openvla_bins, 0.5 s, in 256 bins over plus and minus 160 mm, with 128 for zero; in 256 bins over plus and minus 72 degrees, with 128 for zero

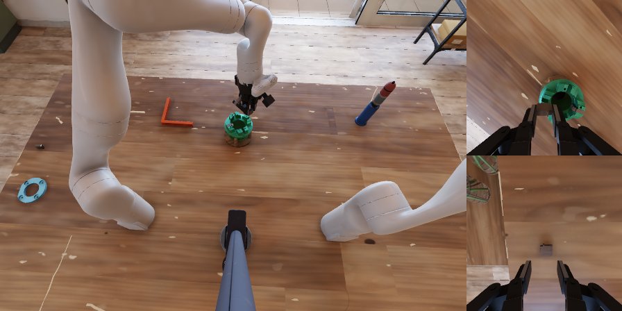R 799 94 781, 0 45 89, -100 -5 3, 41. L 58 -169 806, 6 47 88, -75 61 -27, 24. Camera 806, 0 -45 -89

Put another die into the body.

128 128 128 128 128 128 122 125 134 143 130 136 155 44
